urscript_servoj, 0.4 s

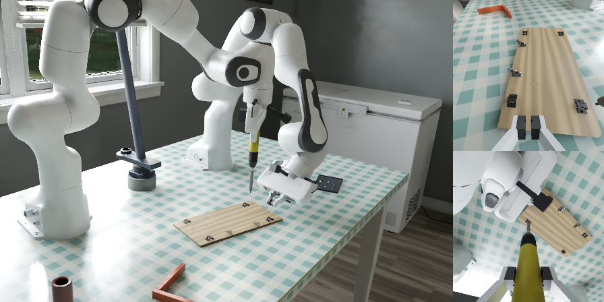R joints 5 15 52 119 -15 53 41, 388 111 249, 0 0 -100, 41 -91 0, 30. L joints 5 29 12 134 78 50 21, 469 117 47, -17 -80 -58, -98 22 -2, 6. Camera 1085 -1031 635, -55 78 -31, 81 59 5
servoj([0.0951, 0.2675, 0.9044, 2.0704, -0.2665, 0.9197, 0.7226]) # right
rq_move(161) # right
servoj([0.0854, 0.5008, 0.2013, 2.3419, 1.3652, 0.8790, 0.3709]) # left
rq_move(235) # left

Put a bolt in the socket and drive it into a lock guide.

servoj([0.0927, 0.3035, 0.9227, 2.0897, -0.3143, 0.8893, 0.5412]) # right
rq_move(255) # right
servoj([0.1295, 0.5587, 0.1772, 2.2650, 1.2072, 0.8727, 0.4363]) # left
rq_move(229) # left
